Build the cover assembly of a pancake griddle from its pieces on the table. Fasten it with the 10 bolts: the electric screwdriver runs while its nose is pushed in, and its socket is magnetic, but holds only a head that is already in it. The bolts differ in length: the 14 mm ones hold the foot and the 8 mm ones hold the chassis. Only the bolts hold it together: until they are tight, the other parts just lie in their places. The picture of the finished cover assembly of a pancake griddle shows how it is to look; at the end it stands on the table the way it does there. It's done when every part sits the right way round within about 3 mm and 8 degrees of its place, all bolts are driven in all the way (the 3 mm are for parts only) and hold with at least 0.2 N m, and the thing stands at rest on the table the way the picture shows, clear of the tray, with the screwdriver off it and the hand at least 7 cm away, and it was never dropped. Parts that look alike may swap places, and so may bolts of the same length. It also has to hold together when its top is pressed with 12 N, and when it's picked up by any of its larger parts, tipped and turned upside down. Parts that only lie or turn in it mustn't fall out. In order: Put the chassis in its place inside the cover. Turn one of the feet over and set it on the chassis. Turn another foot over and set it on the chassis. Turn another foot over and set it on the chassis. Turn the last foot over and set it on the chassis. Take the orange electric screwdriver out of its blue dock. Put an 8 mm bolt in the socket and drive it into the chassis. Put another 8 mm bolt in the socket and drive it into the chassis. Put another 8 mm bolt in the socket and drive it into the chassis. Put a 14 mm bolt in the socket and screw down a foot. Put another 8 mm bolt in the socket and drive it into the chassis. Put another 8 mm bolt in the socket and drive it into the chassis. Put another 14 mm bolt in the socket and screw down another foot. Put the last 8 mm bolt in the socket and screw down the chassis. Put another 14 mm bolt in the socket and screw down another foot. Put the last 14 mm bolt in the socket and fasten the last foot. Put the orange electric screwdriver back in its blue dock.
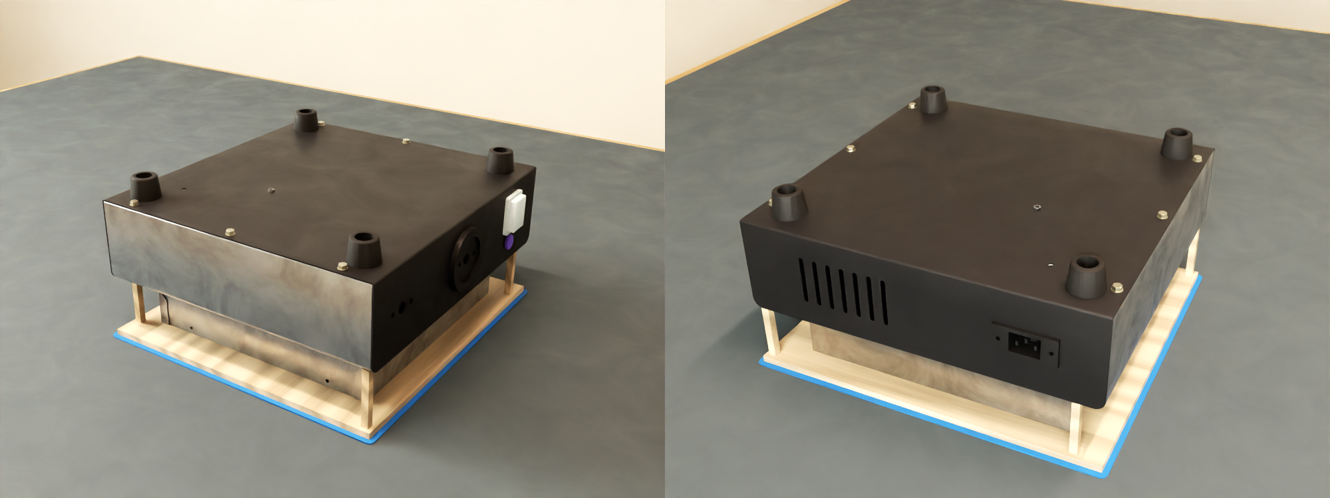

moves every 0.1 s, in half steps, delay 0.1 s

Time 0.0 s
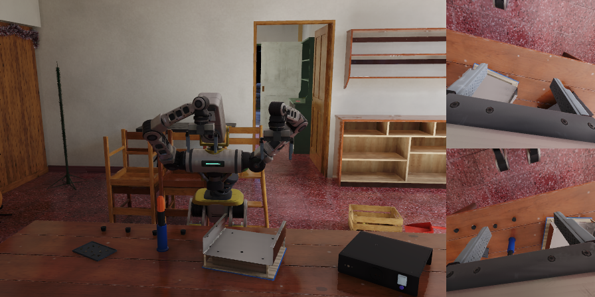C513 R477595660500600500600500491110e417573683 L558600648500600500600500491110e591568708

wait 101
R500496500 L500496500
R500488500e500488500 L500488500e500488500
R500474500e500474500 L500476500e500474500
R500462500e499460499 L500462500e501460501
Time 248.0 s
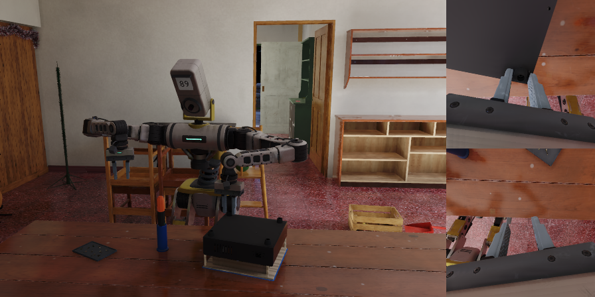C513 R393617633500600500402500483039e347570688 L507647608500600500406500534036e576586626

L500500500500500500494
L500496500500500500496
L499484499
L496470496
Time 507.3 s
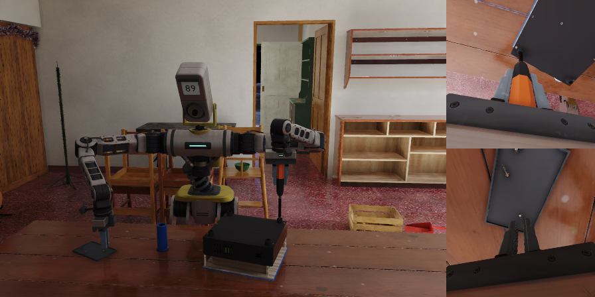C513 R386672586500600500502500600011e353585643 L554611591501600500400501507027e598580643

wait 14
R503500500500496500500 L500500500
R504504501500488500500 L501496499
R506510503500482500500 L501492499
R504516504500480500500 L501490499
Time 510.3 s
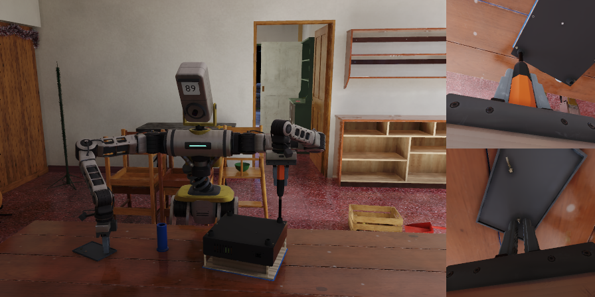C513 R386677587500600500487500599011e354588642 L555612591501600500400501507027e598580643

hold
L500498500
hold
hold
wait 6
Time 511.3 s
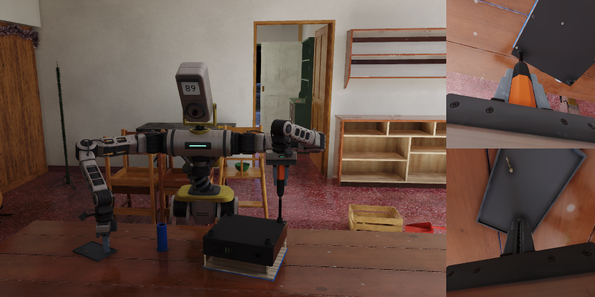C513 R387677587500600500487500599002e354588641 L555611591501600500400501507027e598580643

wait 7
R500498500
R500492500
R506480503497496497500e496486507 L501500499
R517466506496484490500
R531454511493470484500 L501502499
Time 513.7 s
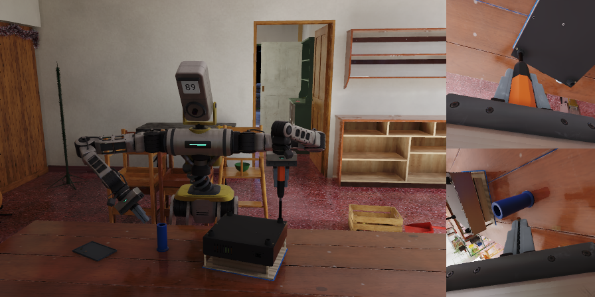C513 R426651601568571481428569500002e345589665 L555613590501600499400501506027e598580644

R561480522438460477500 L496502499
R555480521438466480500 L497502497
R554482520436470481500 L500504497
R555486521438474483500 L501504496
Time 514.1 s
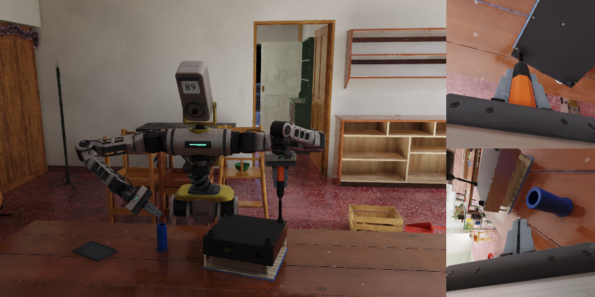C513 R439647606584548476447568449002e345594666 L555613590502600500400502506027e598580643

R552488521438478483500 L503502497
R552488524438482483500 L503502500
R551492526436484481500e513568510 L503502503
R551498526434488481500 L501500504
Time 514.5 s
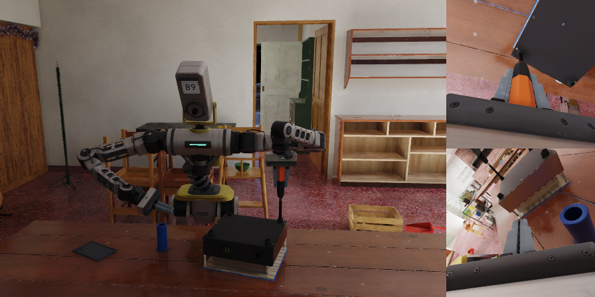C513 R449644610592528474463546419002e347604667 L555613590501600501400501507027e598580643

R547502521436492484500 L500500503
R537504517452496488500 L499504501
R524506513470498493500
R513506507486500497500 L499508499
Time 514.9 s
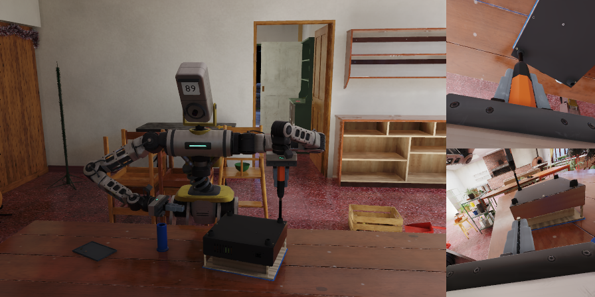C513 R460644615597503474474506404002e352620671 L555613590501600499400501506027e598581643

hold
R500500500
L500506500
hold
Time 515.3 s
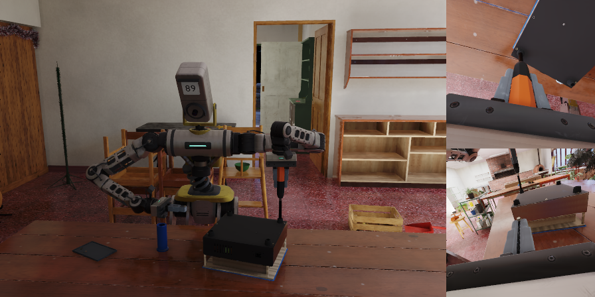C513 R462645616597500474474500403002e354623672 L555613590501600500400501506027e598581643

hold
hold
hold
hold
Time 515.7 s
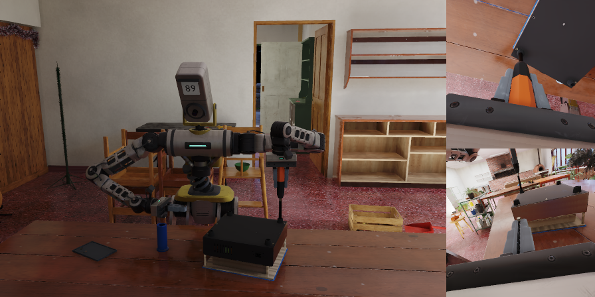C513 R462645616597500474474501403002e353623672 L555613590501600500400501506027e598581643

hold
hold
hold
hold
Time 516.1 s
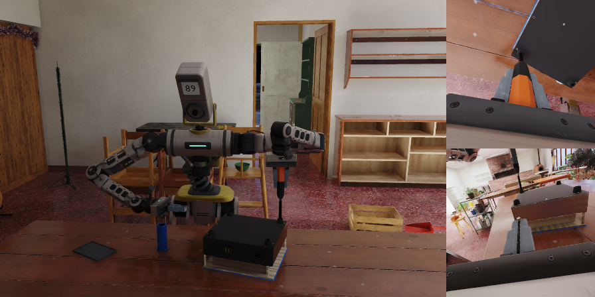C513 R462645616597500474474501403002e353623672 L555613590501600500400501506027e598581643

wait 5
L500504500
L500500500
L500498500
L500494500
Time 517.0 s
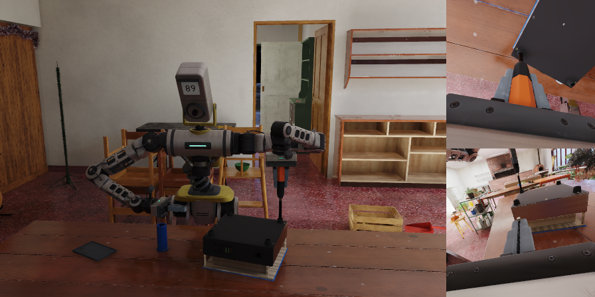C513 R462645616597500474474501403002e353623672 L555613590501600500400501506027e598581643

L500494500
R500500500499500499500 L500492500
hold
hold
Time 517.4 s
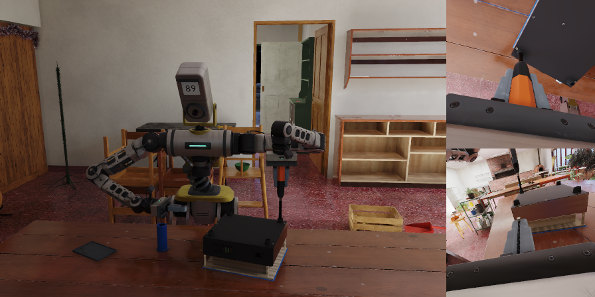C513 R462645616597500474474500403002e354623672 L555612590501600500400501507027e598581643

hold
L500498500
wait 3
L500500500
L501502499
L501504499
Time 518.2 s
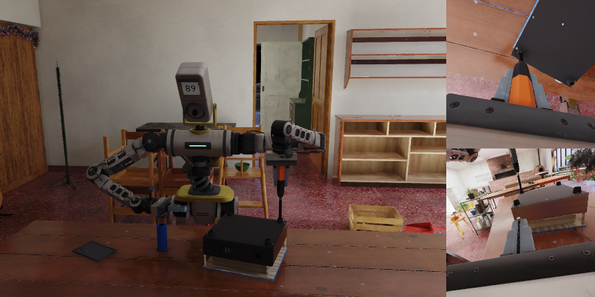C513 R462645616597500474474500403002e354623672 L555612590501600500400501507027e598581643

L501504501
L503502503
hold
L500504503
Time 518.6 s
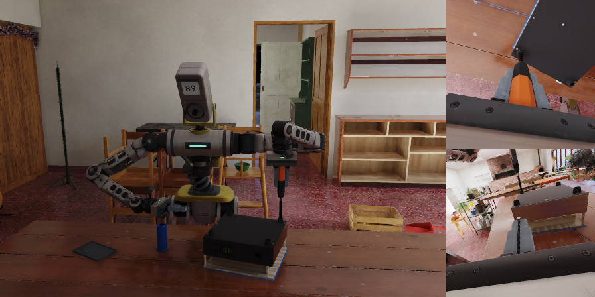C513 R462645616597499474474500403002e354623672 L555612590501600500400501507027e598581643

L497504503
L496500501
L496500499
L500500497
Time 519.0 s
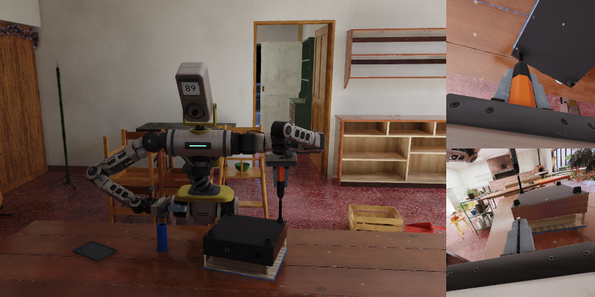C513 R462645616597500474474500403002e354623672 L555613590501600499400501506027e598581643

hold
L503500500
L503500500
L503500503
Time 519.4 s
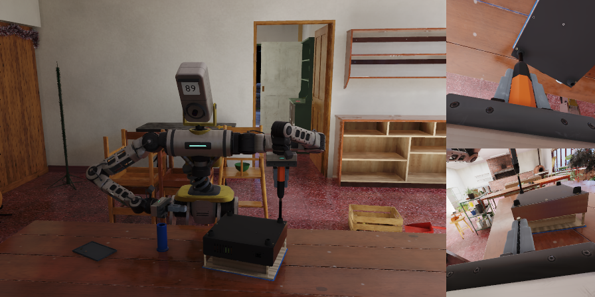C513 R462645616597499474474500403002e354623672 L555613590501600500400501507027e598581643

L501500504
L500500506
L497502503
L494500500
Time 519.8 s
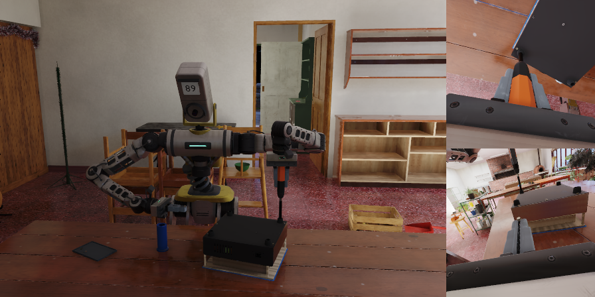C513 R462645616597499474474500403002e354623672 L555613591501600499400501506027e598581644

L494500497
L496500496
L499500496
L503500497
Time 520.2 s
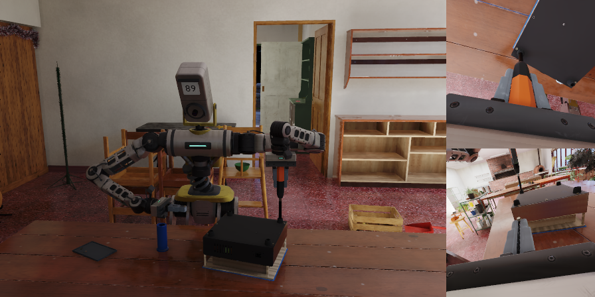C513 R462645616597500474474500403002e354623672 L555613590502600500400502506027e598581642

L504500499
L504500501
L501502501
L497504503
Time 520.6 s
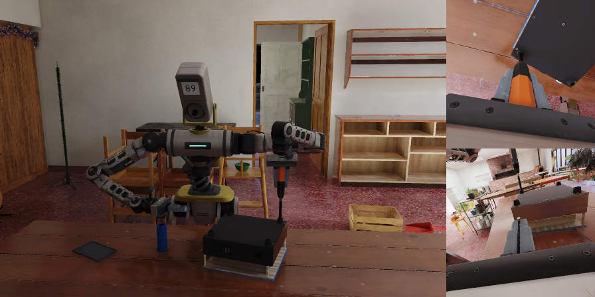C513 R462645616597499474474500403002e354623672 L555613590500600500400500507027e598581643

L497506503
L497510503
L499510501
hold
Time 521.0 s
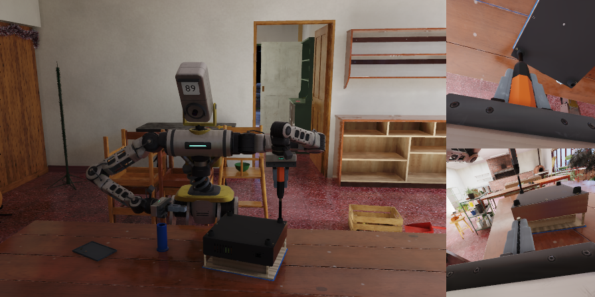C513 R462645616597499474474500403002e354623672 L555614590502600499400502506027e598581643

hold
hold
hold
hold
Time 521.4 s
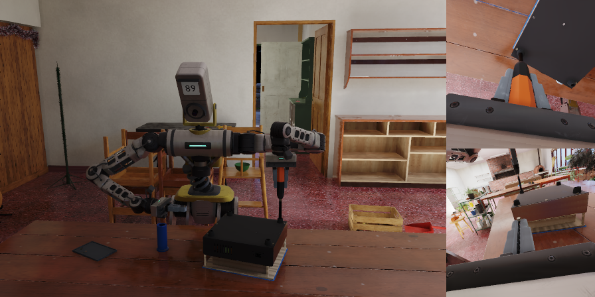C513 R462645616597499474474500403002e354623672 L555614590502600499400502506027e598581643

hold
hold
hold
hold
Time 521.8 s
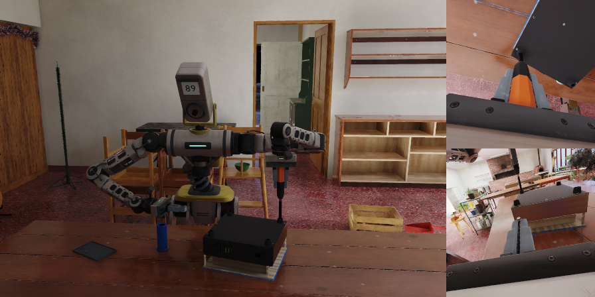C513 R462645616597499474474500403002e354623672 L555614590502600499400502506027e598581643

hold
hold
hold
hold
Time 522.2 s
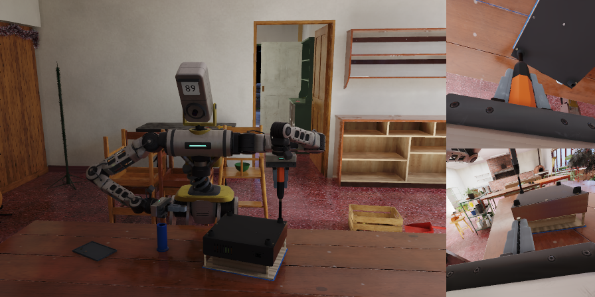C513 R462645616597499474474500403002e354623672 L555614590502600499400502506027e598581643

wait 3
L499508501
L499510501
L500510500
L500510500
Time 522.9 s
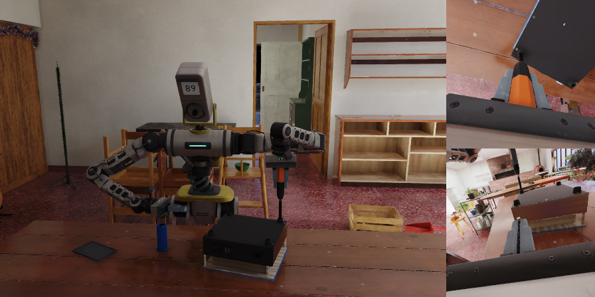C513 R462645616597499474474500403002e354623672 L555614590502600499400502506027e598581643

hold
hold
hold
hold
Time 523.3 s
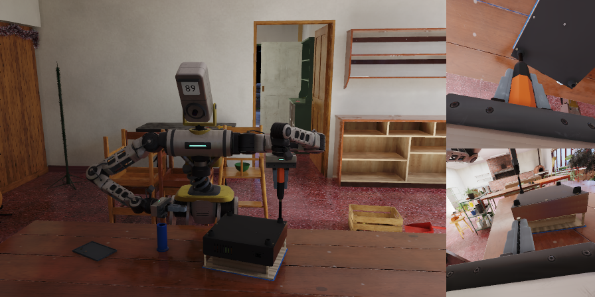C513 R462645616597499474474500403002e354623672 L555614590501600499400501506027e598581643

hold
hold
hold
hold
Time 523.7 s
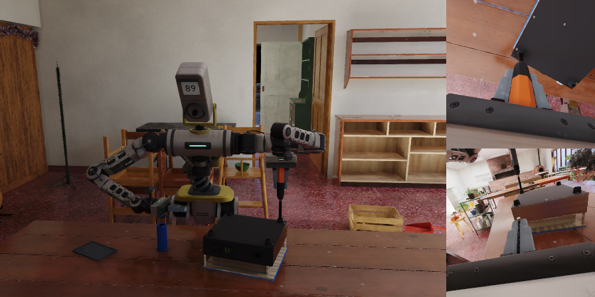C513 R462645616597499474474500403002e354623672 L555614590501600499400501506027e598581643

hold
hold
hold
hold
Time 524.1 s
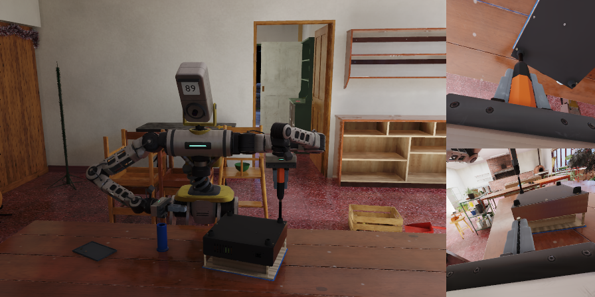C513 R462645616597499474474500403002e354623672 L555614590501600499400501506027e598581643

hold
hold
hold
hold
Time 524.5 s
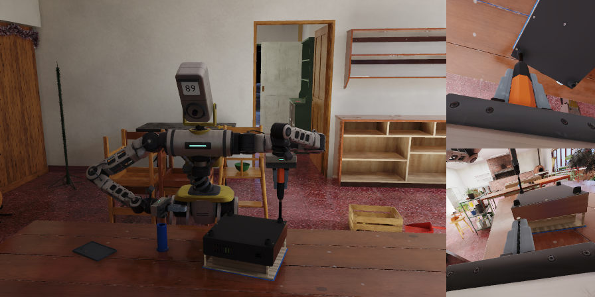C513 R462645616597499474474500403002e354623672 L555614590501600499400501506027e598581643

hold
L500506500
hold
hold
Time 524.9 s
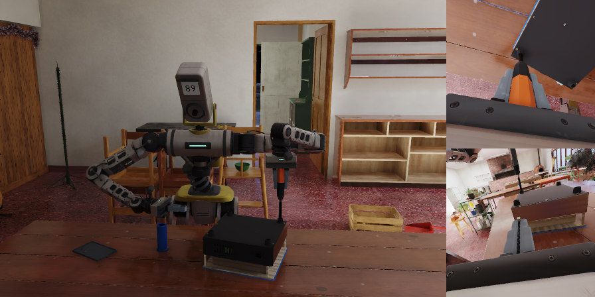C513 R462645616597499474474500403002e354623672 L555615590501600499400501506027e598581643

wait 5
L499504501
L497502500
L497494500
L500482500
L496470501
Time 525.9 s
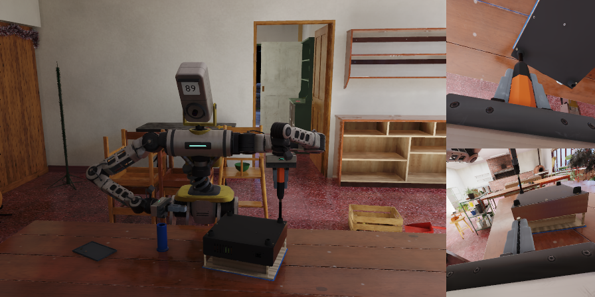C513 R462645616597500474474500403002e354623672 L555614590502600500400502506027e598581643

R501500501 L487458504
R511500497 L470462510e490480484
R524500493 L448470515
R537500492 L428480524
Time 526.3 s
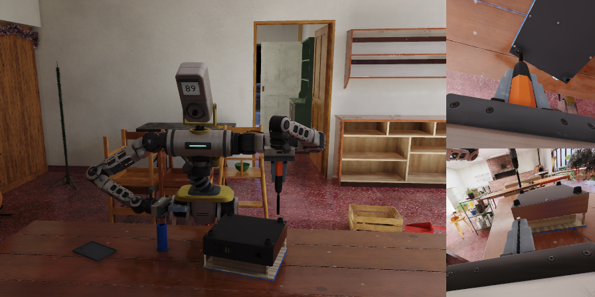C513 R463645616597500474474500403002e354624671 L552607591501600500400501507027e597579641

R547498490 L415490528
R551498489499498501500 L409496528
R550500488 L407500525
R540500489 L407500525
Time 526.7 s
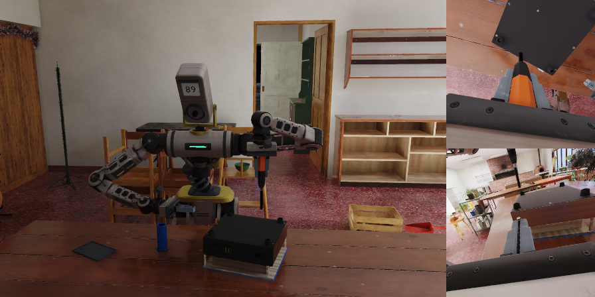C513 R472644614597499475475500403002e359630664 L535604597501600500400501507027e592574632

R528502494 L408498526
R517502497 L408496529
L407494531e441464449
L404492531
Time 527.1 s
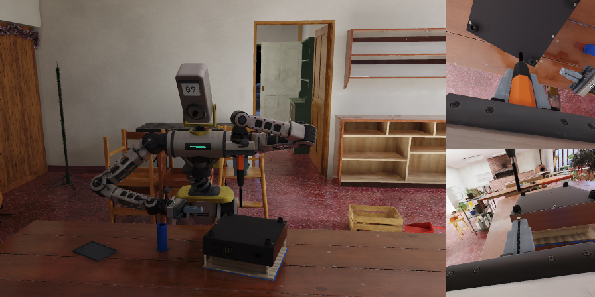C513 R479645612597500475475499403002e363633659 L515604603501600500400501506027e581569621

L402492532
L407494531
L412496525
L421498519
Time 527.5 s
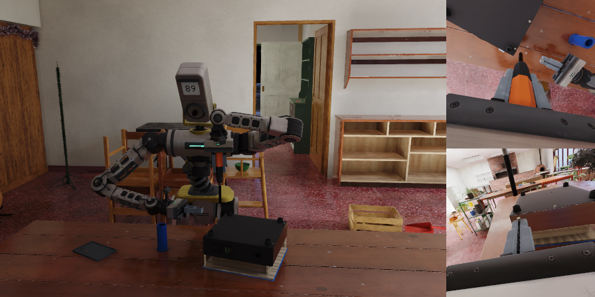C513 R479645612597500475475500403002e363633659 L495603609501600500400501507027e565561610

L433498518
L450500515
L469500511
L483500506
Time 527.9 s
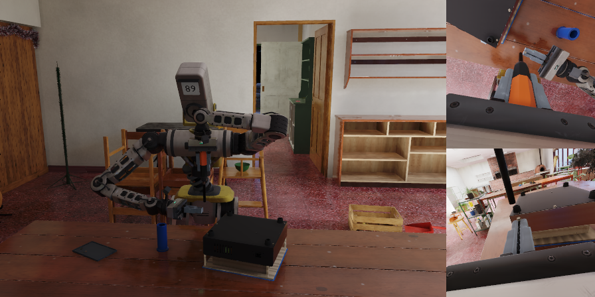C513 R479645612597500475475500403002e363633659 L480603613501600500400501507027e551557605

hold
hold
hold
hold
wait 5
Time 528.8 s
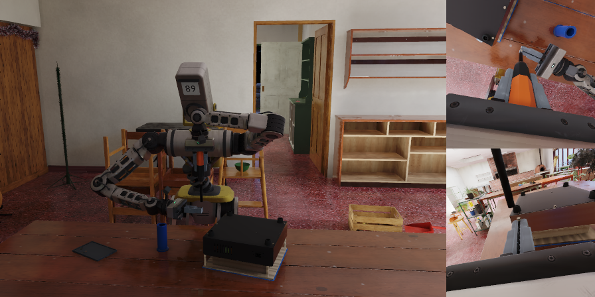C513 R479645612597500475475499403002e363633659 L478603614501600500400501507027e549557605

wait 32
R500500500500500500509
hold
hold
hold
hold
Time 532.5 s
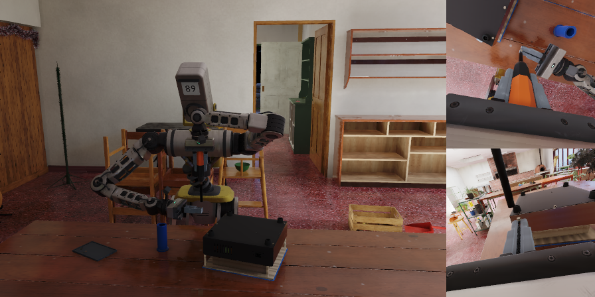C513 R479645612597500475475500403003e363633659 L478603614501600500400501507027e549557605

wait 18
L499500499
L496504496
L496510496
L496516496
L497520497
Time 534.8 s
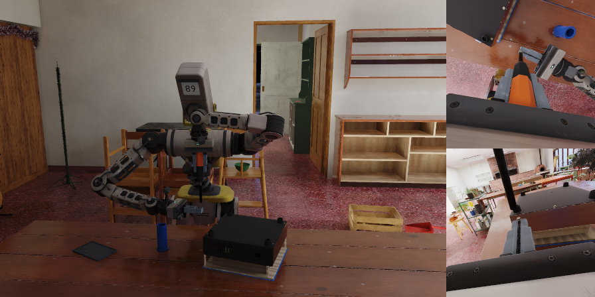C513 R479645612597500475475500403003e363633659 L477605613501600500400501507027e548558604

L499518499
L500514500
L500512500
L501508501
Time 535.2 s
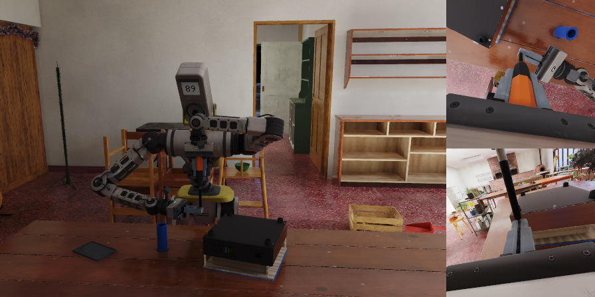C513 R479645612597500475475500403003e363633659 L477609613501600500400501507027e548560604

R500496500499500499509 L501502501
L504496501
L504492501e506492506
L503494500
